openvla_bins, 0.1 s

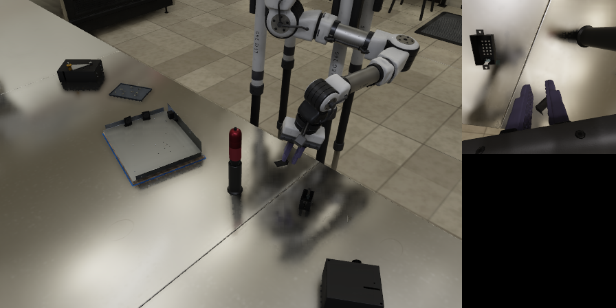R 168 11 1122, -25 70 67, -96 -27 -7, 18. Base. Camera 856, 0 -77 -64

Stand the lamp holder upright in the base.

141 139 125 136 108 115 42 128 128 128
